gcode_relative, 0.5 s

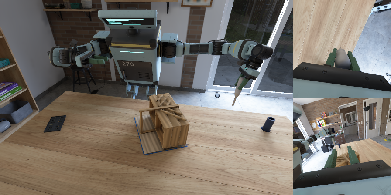R 498 -43 1197, 0 100 0, 100 0 1, 34. L 292 685 1020, 4 -26 -97, -99 -16 1, 34. Base. Camera 1204 327 1468, -82 -18 -54, -21 98 0

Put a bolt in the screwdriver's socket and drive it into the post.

T2 G91 G1 X0.0 Y0.0 Z0.0 A0.0 B0.0 C0.0 S23.6
M100 (base) -8.3 -35.9 0.0
